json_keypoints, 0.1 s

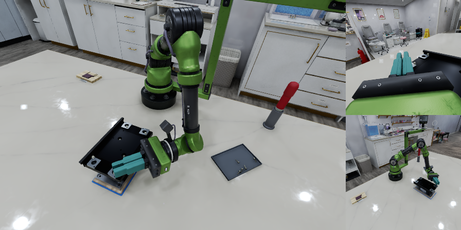R 446 107 116, 77 -63 5, -64 -77 4, 6. Camera 607 294 500, -70 -25 -67, -38 92 6
{"arm": {"points": [353.5, 183.1, 109.9, 454.4, 117.1, 115.8, 438.0, 97.1, 116.7]}}

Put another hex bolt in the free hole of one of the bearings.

{"arm": {"points": [353.6, 183.2, 107.6, 452.5, 114.8, 113.3, 439.8, 99.4, 114.0]}}
